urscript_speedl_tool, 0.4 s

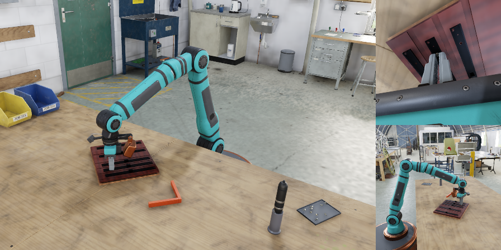R -302 820 1267, 0 100 0, -16 0 99, 6. Base. Camera 858, 2 43 90, 100 -5 0

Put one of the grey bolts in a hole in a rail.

speedl(in_tool([-0.003, 0.002, 0.001, 0.01, -0.02, -0.51]), a=5)
rq_move(240)
set_base([0.000, 0.000, 0.000])
